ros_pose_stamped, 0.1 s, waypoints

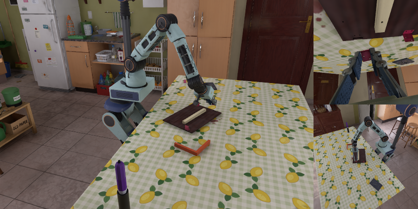R 531 20 73, 27 67 -69, -96 27 -11, 22. Base. Camera 674 -1381 726, -31 85 -43, 94 33 -3
pose: {position: {x: 0.5307, y: 0.0199, z: 0.0731}, orientation: {x: -0.571, y: 0.721, z: 0.192, w: 0.342}}
gripper: {position: 0.0222}
base: {forward: 0.0000, left: 0.0000, turn_left: 0.000}

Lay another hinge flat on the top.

pose: {position: {x: 0.5423, y: 0.0056, z: 0.0551}, orientation: {x: -0.500, y: 0.763, z: 0.221, w: 0.343}}
gripper: {position: 0.0004}
base: {forward: 0.0005, left: -0.0002, turn_left: 0.000}
